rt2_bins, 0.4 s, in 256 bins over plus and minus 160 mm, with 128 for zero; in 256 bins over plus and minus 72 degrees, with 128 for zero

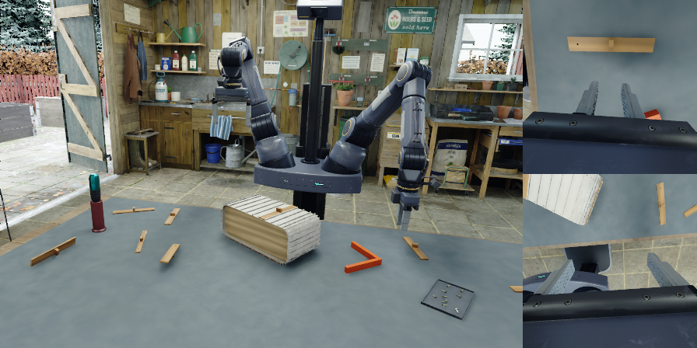R 360 -263 379, 0 0 -100, 0 -100 0, 110. L 439 355 86, -1 0 -100, 99 15 -1, 34. Base. Camera 1640 137 567, -94 -21 -28, -22 97 3

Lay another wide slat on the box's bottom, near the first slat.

0 128 128 128 128 128 128 0 119 161 105 128 128 133 177 128 128 128
